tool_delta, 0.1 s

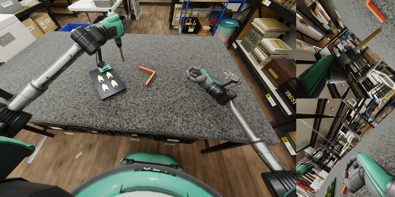R 187 371 405, -98 -5 18, 19 -6 98, 0, tips 18 40 106, 19 53 107, 6 45 63, -10 43 56, -22 42 51. L -168 202 542, -35 5 94, -93 -11 -34, 0, tips 34 -64 103, 20 -40 66, 5 -38 66, -9 -35 61, -22 -33 58. Base. Camera 508, -1 83 55, 100 1 0

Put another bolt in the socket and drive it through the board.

R511492540500519502500t501503499i501496498m500500501r500500500l500500500 L475461469511500500500t500499499i501492492m500493493r499493493l500493490 B500500500
